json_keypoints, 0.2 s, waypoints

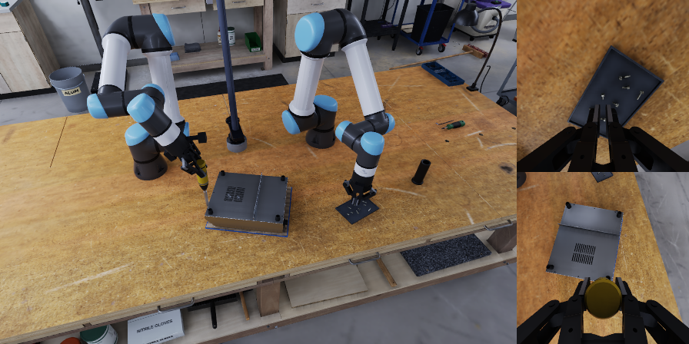R 428 -193 281, 10 47 -87, 98 -20 1, 36. L 515 379 51, 4 -3 -100, 67 74 0, 8. Camera 1235 -184 999, -71 17 -69, 25 97 -2
{"right": {"points": [415.3, -249.8, 386.2, 400.1, -187.4, 281.0, 455.0, -198.6, 281.5]}, "left": {"points": [510.7, 382.6, 170.4, 524.5, 389.6, 50.6, 506.0, 368.9, 50.5]}}

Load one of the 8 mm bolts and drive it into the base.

{"right": {"points": [413.9, -249.7, 380.2, 403.5, -188.3, 275.1, 448.8, -197.5, 275.4]}, "left": {"points": [510.8, 382.7, 165.4, 524.9, 390.1, 45.6, 505.6, 368.6, 45.5]}}
